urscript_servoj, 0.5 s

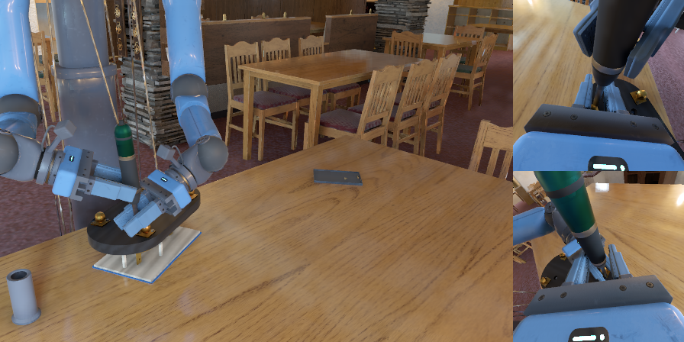R joints 16 6 95 68 -90 111, 528 -129 213, 32 87 -37, 91 -40 -16, 37. L joints -20 16 70 62 -64 101, 525 -137 134, 11 -89 -44, -99 -14 3, 24. Torso joints 724. Base. Camera 1291 -403 573, -74 55 -38, 58 81 3
servoj([0.2804, 0.1053, 1.6539, 1.1926, -1.5775, 1.9396]) # right
rq_move(154) # right
servoj([-0.3539, 0.2783, 1.2264, 1.0830, -1.1166, 1.7678]) # left
rq_move(190) # left
set_torso([0.724])
set_base([0.000, 0.000, 0.0000])

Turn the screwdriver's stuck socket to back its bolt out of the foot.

servoj([0.2795, 0.1101, 1.6475, 1.1879, -1.5771, 1.9379]) # right
rq_move(156) # right
servoj([-0.3134, 0.4927, 0.8808, 1.1463, -1.4001, 1.5230]) # left
set_base([0.000, 0.000, -0.0001])
